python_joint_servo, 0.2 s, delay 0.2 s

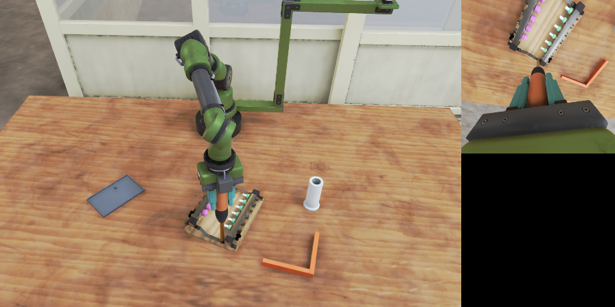R joints 14 42 37 64 -54 97 -30, 518 51 184, 0 0 -100, -34 94 0, 32. Camera 1109 109 884, -74 -4 -68, -6 100 0
arm.servo_j([0.245, 0.741, 0.640, 1.124, -0.936, 1.688, -0.529])
arm.gripper.move(0.032)

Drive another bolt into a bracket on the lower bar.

arm.servo_j([0.248, 0.742, 0.639, 1.128, -0.934, 1.682, -0.528])
arm.gripper.move(0.015)
